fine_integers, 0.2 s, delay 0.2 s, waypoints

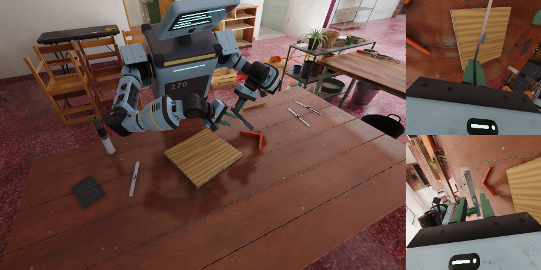R 508 46 266, 1 82 -57, 0 -57 -82, 30. L 401 146 222, 2 -50 -86, -5 -86 50, 3. Base. Camera 1071 -325 766, -69 29 -66, 41 91 -3
50804,4557,26583,-21793,1,-69,2992,40071,14565,22200,26152,-532,482,338,0,0,0

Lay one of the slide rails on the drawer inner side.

50735,4552,26579,-21804,9,-56,2992,40307,12097,23080,25419,-119,97,0,29,43,0
